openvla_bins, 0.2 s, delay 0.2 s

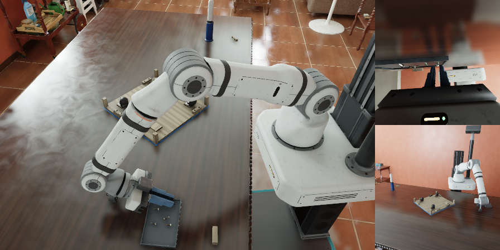R -54 222 866, 86 38 33, 2 -68 73, 10. Base. Camera 776, 0 -73 -68

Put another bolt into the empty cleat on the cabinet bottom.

128 128 128 128 128 128 23 128 128 128
